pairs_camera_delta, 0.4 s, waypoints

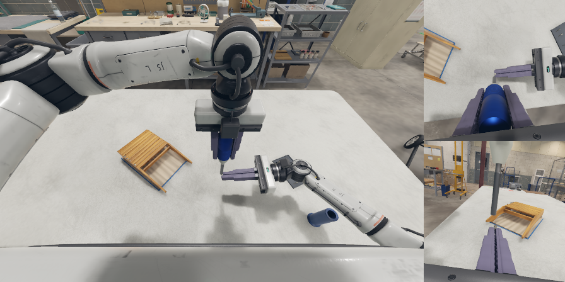R 48 131 527, -98 11 16, 2 -77 64, 2. L 33 36 393, 0 61 79, 100 0 0, 37. Base. Head 0 52. Camera 610, 0 -62 -79

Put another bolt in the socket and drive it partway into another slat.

R: position x=-3 y=+0 z=-1 rotation rx=+1.5 ry=-0.7 rz=-0.1 grip=-1 | L: position x=+1 y=+2 z=+1 rotation rx=+0.1 ry=+0.1 rz=+0.0 grip=-37 | base forward=+0 left=+0 turn_left=+0.0 | head pan=+0.1 tilt=+0.1
